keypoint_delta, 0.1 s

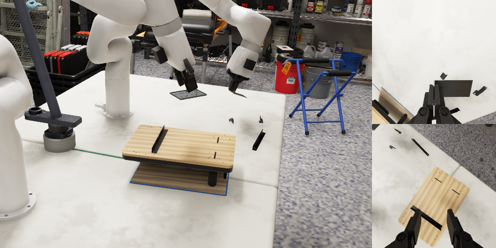R 17 321 1025, 35 92 17, 42 0 -91, 47. L 214 471 1464, -31 94 -12, 87 34 35, 1. Camera 610, 2 40 91, 100 -5 0

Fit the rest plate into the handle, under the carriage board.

R504511502502500497499500505 L492494455476491488485491492
